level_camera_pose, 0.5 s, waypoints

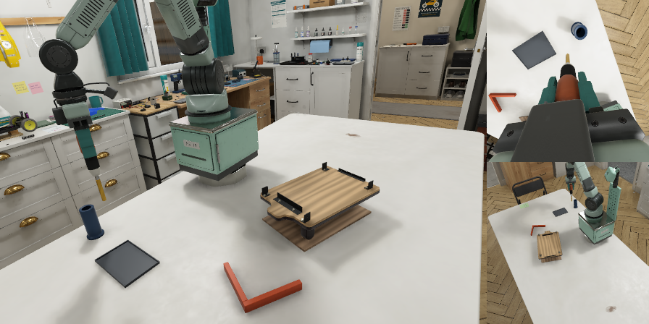R -412 246 689, 0 100 0, -55 0 84, 34. Camera 517, -3 41 91, 100 8 0
R397562422500600500445500584034

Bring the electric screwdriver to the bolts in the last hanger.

R444561413500600500445500583024
